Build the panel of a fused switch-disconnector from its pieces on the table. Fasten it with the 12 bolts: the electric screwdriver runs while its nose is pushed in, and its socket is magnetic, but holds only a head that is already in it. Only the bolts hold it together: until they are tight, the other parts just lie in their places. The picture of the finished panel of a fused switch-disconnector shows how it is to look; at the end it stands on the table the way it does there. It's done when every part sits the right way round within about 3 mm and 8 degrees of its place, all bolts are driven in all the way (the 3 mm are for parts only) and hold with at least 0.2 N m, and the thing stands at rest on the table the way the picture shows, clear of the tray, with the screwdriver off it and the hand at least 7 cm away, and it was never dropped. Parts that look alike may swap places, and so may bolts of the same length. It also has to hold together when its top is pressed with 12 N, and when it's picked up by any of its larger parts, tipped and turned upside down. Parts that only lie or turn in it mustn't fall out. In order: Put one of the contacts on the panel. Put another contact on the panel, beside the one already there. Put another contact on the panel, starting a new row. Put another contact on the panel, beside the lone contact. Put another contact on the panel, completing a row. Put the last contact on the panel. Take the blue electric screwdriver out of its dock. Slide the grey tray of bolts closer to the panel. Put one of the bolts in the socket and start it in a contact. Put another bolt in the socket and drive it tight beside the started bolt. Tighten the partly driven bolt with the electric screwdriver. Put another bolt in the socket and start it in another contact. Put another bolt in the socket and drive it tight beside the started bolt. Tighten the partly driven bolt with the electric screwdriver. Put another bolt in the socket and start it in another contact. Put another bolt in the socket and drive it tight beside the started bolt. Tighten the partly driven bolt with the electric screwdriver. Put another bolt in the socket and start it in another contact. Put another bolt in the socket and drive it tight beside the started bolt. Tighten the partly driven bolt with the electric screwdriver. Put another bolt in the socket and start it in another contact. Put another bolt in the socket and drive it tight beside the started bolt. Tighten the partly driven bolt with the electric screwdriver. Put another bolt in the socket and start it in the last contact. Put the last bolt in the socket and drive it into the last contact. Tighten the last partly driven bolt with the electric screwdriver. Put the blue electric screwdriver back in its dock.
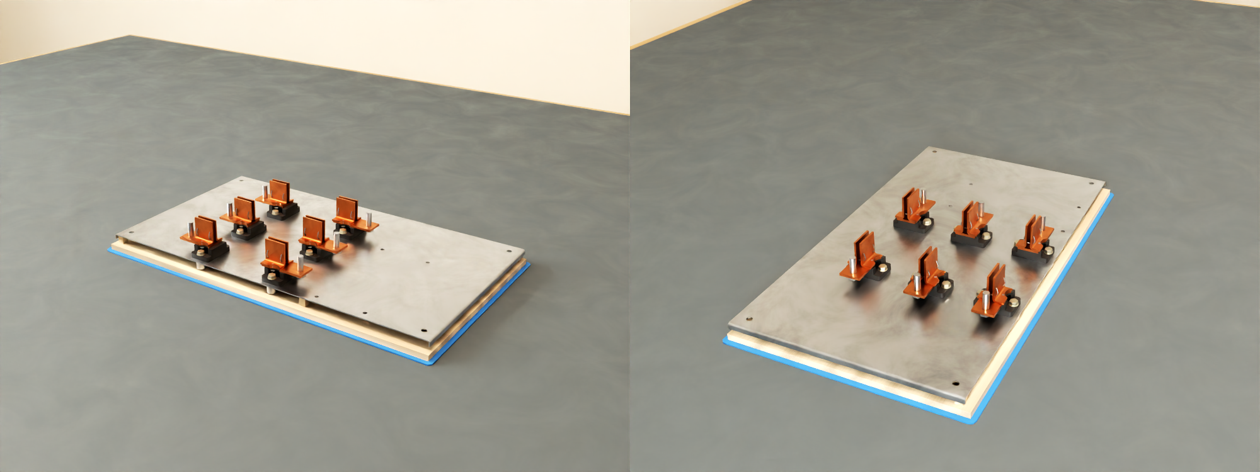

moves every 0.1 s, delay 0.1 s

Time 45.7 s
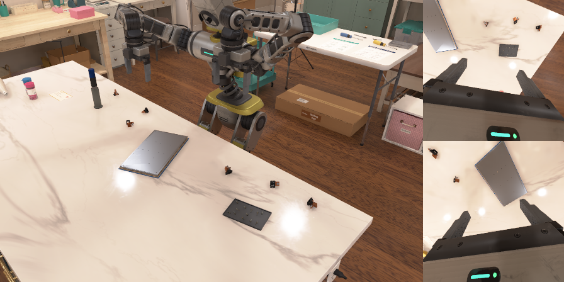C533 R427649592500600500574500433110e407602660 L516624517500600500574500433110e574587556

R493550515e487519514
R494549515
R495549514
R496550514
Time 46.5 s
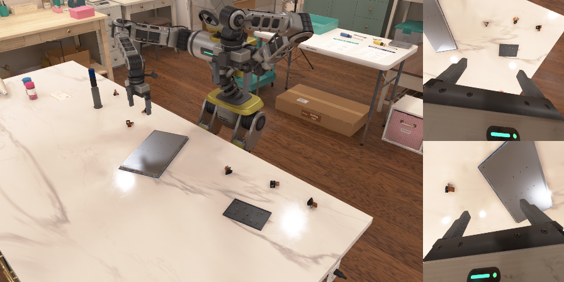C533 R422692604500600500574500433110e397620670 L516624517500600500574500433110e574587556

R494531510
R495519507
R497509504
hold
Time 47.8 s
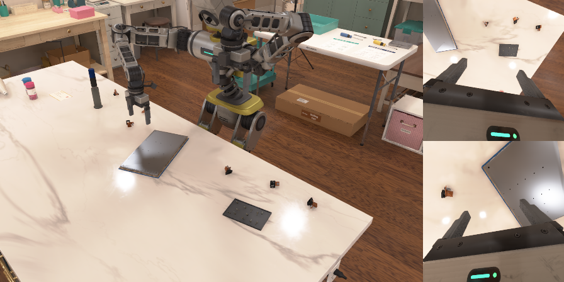C533 R420704608500600500574500433110e396627673 L516624517500600499574499433110e574587556

L504510493496505499500e505502502
L506513491495507499500
L507516490494509499500e509503502
L508520489494511499500e511503502
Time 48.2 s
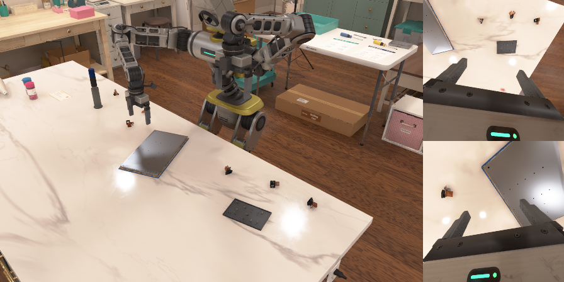C533 R420704608500600500574500433110e396627673 L518628514501600494569495427110e576588557

L509523489493514499500e513505502
L509526489492516498500e514507501
L508529489492519498500e515508502
L507532491492522498500e516509502
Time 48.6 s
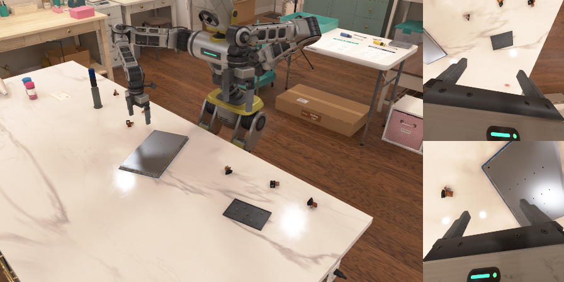C533 R420704608500600500574500433110e396627673 L522638509501599484553486416110e582590557

L505534494491525498500e517511502
L502536497490528498500e519513502
L499538500489532499500e520516502
L493538502488536501500e522519502
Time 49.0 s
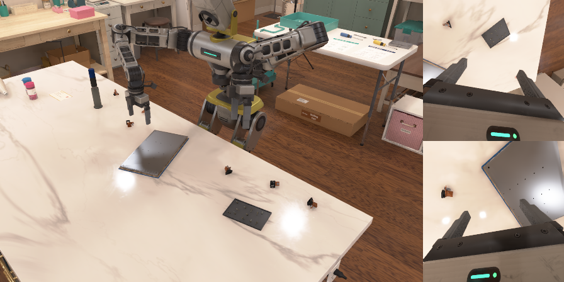C533 R420704608500600500574500433110e396627673 L524653507496596471518472406110e589595558

L486534502485538504500e523524501
L479525500481537507500e522528501
L473513497478535509500
L469501493475532511500
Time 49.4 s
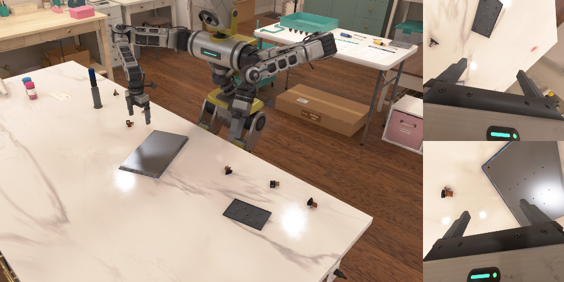C533 R420704608500600500574500433110e396627673 L519667507472587458470451418110e598605559

L467491491473528513500
L466485491472526513500e510534496
L465480494471525513500e506537494
L463477500469524513500
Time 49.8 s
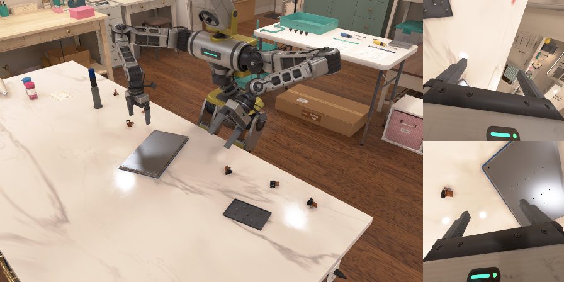C533 R420704608500600500574500433110e396627673 L505665504438560449454420462110e604619558

L462475508468524513500e498536492
L461475516467525512500
L461477526466526511500
L461481537466526510500
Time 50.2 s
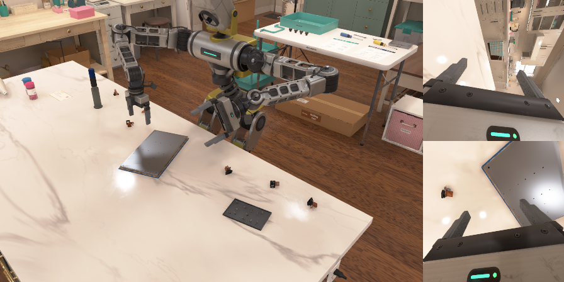C533 R420704608500600500574500433110e396627673 L488654506413523457466408520110e604635555

L461485546465527509500
L463489555464528508500
L466496563463530508500e473523486
L471504569463530507500
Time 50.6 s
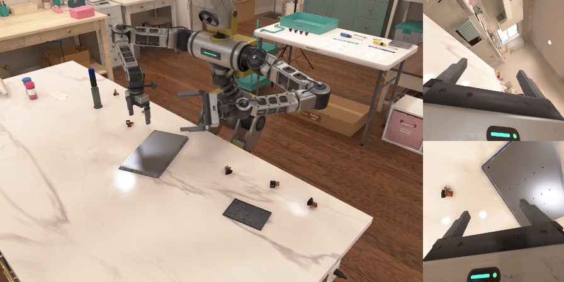C533 R420704608500600500574500433110e396627673 L471648525400497491496431572110e596647549

L477512571462530506500
L483519571462531505500
L489527569462532504500
L495533563462532504500
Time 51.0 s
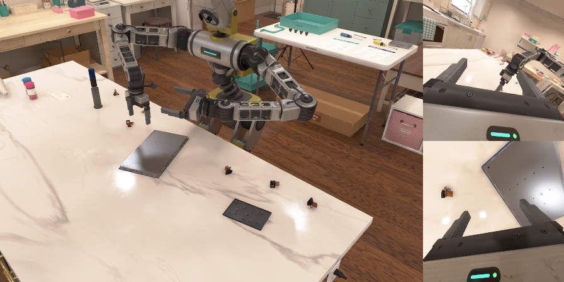C533 R420704608500600500574500433110e396627673 L460652556408497539539481590110e582655543

L500539556462531503500
L504544546463530502500e465496489
L507546536464530501500
L510546524464529500500
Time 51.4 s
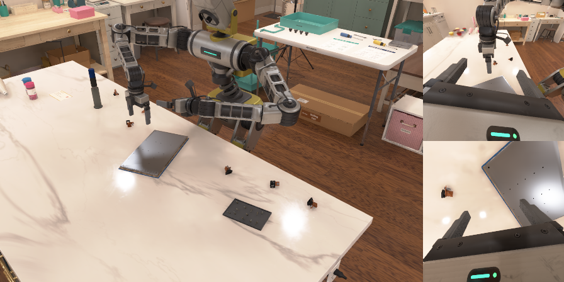C533 R420704608500600500574500433110e396627673 L459668580434526571575528560110e567656538

L511545513465527499500
L511542503466525498500
L510538495468523497500e471485496
L509533488470522497500
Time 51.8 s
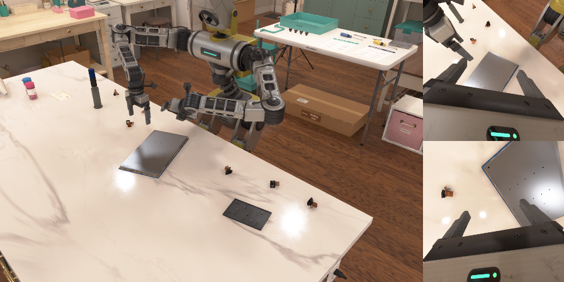C533 R420704608500600500574500433110e396627673 L463688587465564568590544505110e553653535

L507528482471520497500
L506522478473518497500
L504517476475515496500
L503512476477513496500
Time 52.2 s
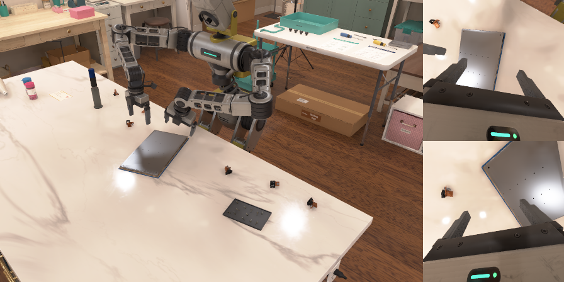C533 R420704608500600500574500433110e396627673 L467700580486590542586532461110e543647534

L501508477480512497500
L501505479483510497500
L500502481485508497500
L500501485488506498500
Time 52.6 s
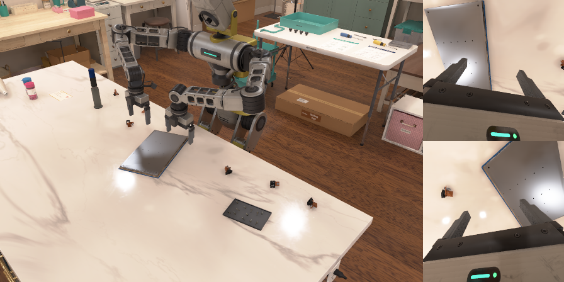C533 R420704608500600500574500433110e396627673 L468704570497599515579512439110e536642535

L499500488491504499500
L500500493494503499500
L500500496
L500500499
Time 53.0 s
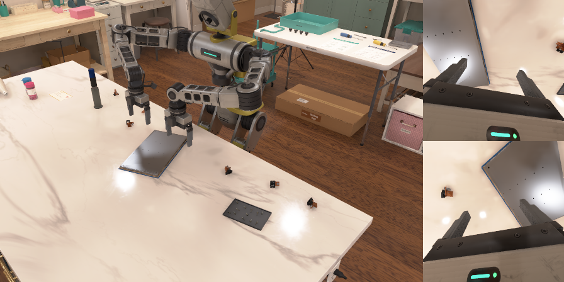C533 R420704608500600500574500433110e396627673 L468704565500600501574501433110e533640535

hold
hold
hold
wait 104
R500500501500500500487 L501500499500499500485
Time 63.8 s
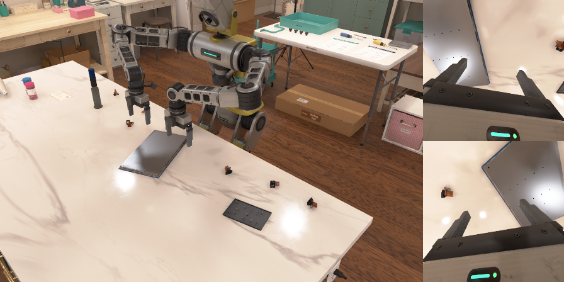C533 R420704608500600500574500433110e396627673 L468704565500600500574500433110e533640535

R499499511500504500500 L510503495501493500500
R498498524500509500487e499496523 L521507491503486500486
R497497538500514500500 L534508487505478501500
R497497548500518500486 L542508483506473501485
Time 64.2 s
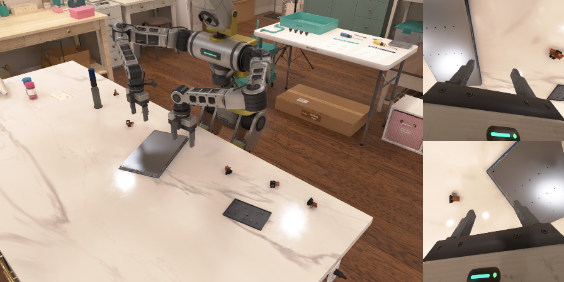C533 R419703615500600500568500427084e395627678 L474706562499600503583502444081e538641534

R497498553500520500500 L546509480507470500500
R497498553500520500487 L544509478507469500485
R495498552501521500500 L543510477507469499500
R494498552501521500487 L542511477508469499500
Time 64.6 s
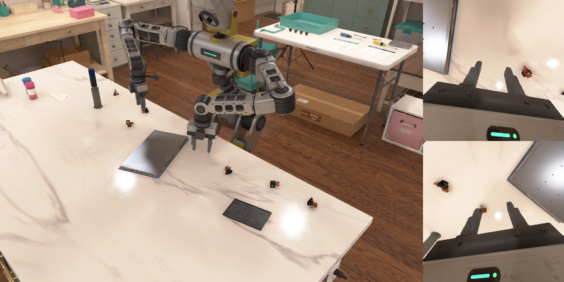C533 R417702637500600499544499410057e398629702 L493710553495599512599507486051e563643534

R492499553501521500500 L541512477508469498500
R489501553501521500500 L541512476508470498500
R485503552501521500500 L538511479507474498500
R481503552501522500500 L534510484506478498500
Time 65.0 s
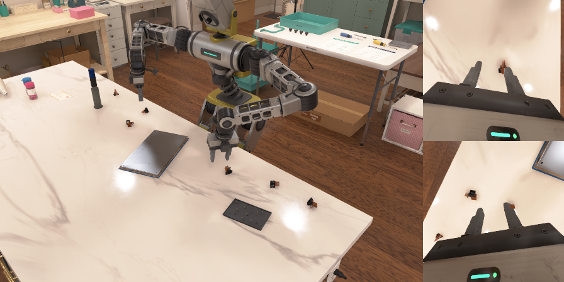C533 R413702660500600500513500401044e411638729 L511715543490597520595503532051e584643541

R479503551501522500500e549522536 L521511492504486498500
R478503549501522500500 L508512497
R475504547501521500500 L501509500
R473506548501521500500e531510514 L500504500500500500500
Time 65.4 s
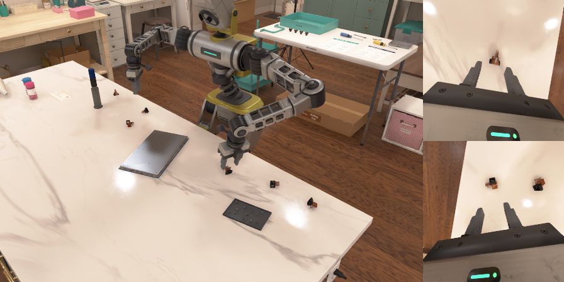C533 R404703681500600500480500402044e431647746 L519720541488597523588500547051e591642545

R471506546501521500500
R470506543500521500500e515507505
R468509542500521501500 Le498496499
R467512542501521501500e503503500
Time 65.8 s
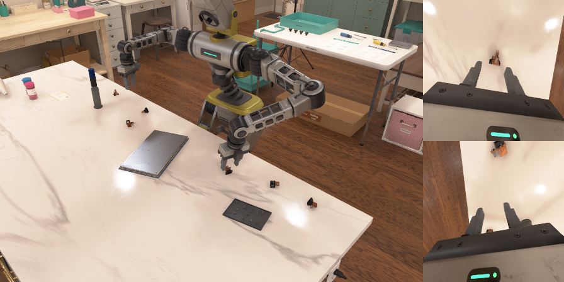C533 R391706700501600499451500413044e442650750 L519720541488596523588500548051e591643545

R466513541501521500500
R465512539500520500500e491503496
R463512537501519501500
R461514535501519501500e479499491
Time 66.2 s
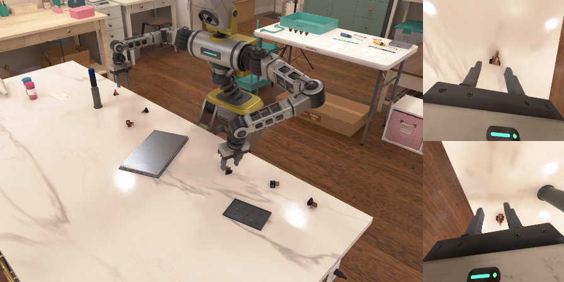C533 R376711717501600499427500432044e441651750 L519720541488596523588500548051e591642545

R464513530501518501500
R470511525500515501500
R481511515500509501500
R492510506
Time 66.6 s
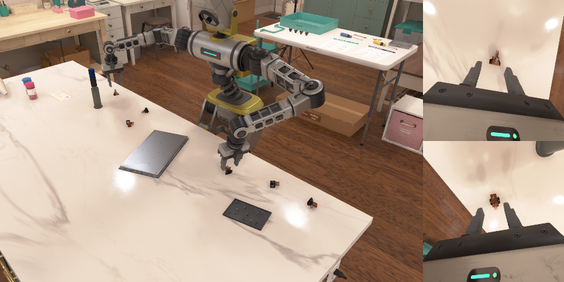C533 R362717730501600499413500452044e432650746 L519720541488597523588500547051e591642545

R498506501501501501500
hold
hold
hold
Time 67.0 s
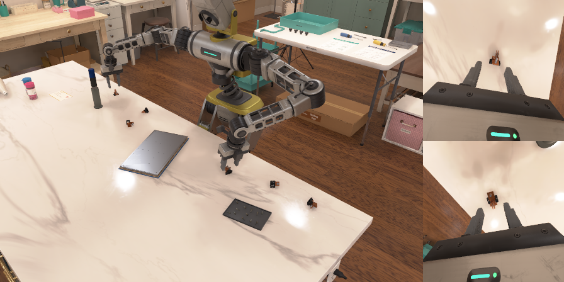C533 R361719730500600500412500453044e431649745 L519720541488597523588500547051e591642545

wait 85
R500501500500500500474 L500501500500500500494
R501508501500499500500 L501509502
R502515502500498500472e499504499 L503517504500500500496
R501514502500498499500 L502521505
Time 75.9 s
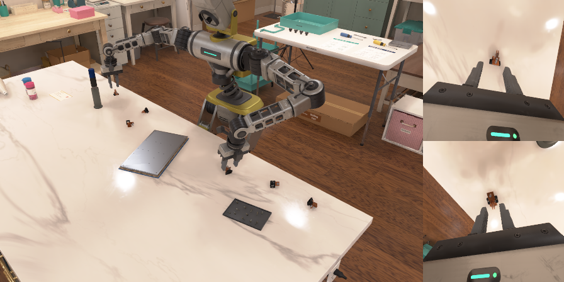C533 R362721730500600500412500453018e430649745 L519721541488596523588500548045e591643545

R499507501500499500497 L500520504500500500493
R499503500 L499515503
R500502501 L498507501500500500489
R500502501 L499502500
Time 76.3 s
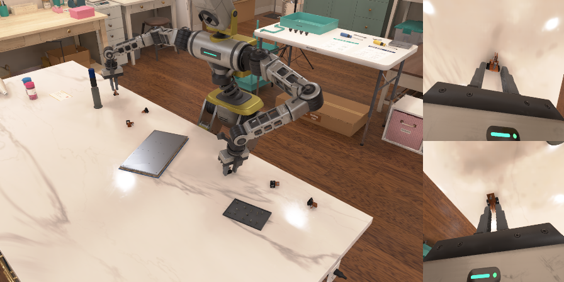C533 R362725731500600500413500451011e430650744 L519730543488596523588500547034e589645544

hold
R499501500
R499500500500500500495
R500500500
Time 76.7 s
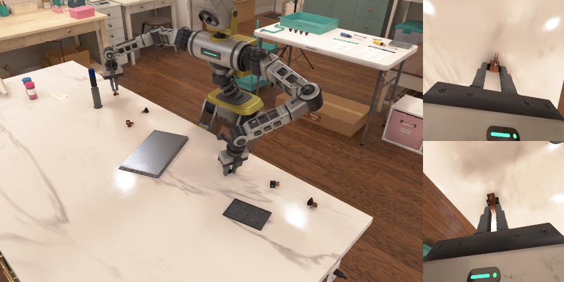C533 R361725731500600500413500451011e430650744 L519730543488596523588500547029e589645544

hold
hold
R500500500500500500497
hold
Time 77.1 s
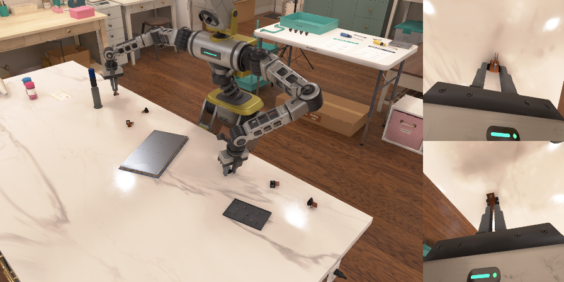C533 R361725731500600500413500451006e430650744 L519730543488596523588500547029e589645544

hold
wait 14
R500495500
R500489499
R501481495500501500500
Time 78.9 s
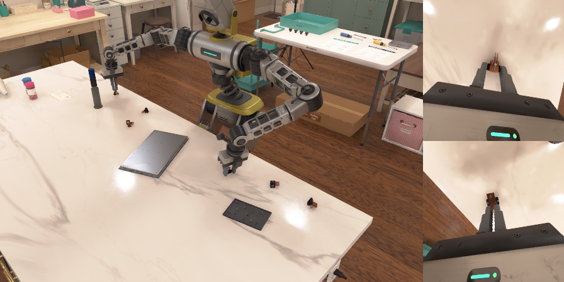C533 R362724731500600500413500451006e430650744 L519730543488596523588500547029e589645544

R504475488500502500500e506501503
R511481473500504500500
R519491458500507500500
R523497451500509499500e503502502
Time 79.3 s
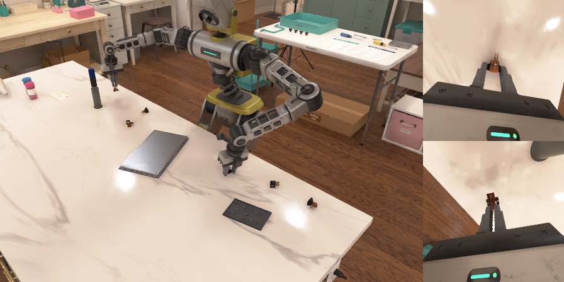C533 R365716723500600500411500455006e432650746 L519730543488596523588500547029e589645544

R523499451500509499500 Le499499499
R522499451499508500500 L500501500
R521498450499508500500e490497495
R520498449500509499500
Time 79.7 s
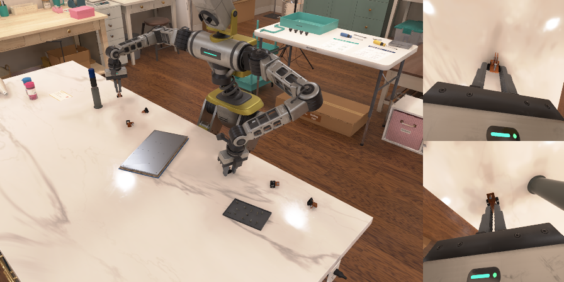C533 R375715702500600500406500467006e432649746 L519730543488596523588500547029e588644544

R518497448500509500500
R518497449499509500500e473479484
R519498451499508499500
R520499451499508499500
